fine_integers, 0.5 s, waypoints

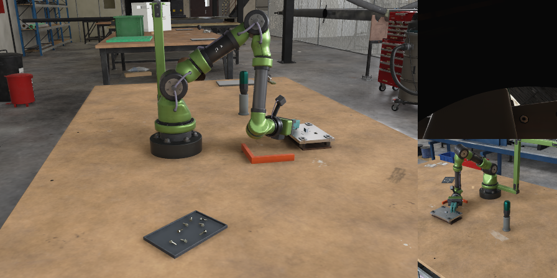R 415 35 812, 78 60 -17, -61 79 0, 6. Camera -70 -1216 1199, 14 94 -32, 99 -15 -2
41477,3542,81247,-5654,16690,4808,601

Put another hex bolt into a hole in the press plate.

41566,3489,81011,-5649,16687,4797,363
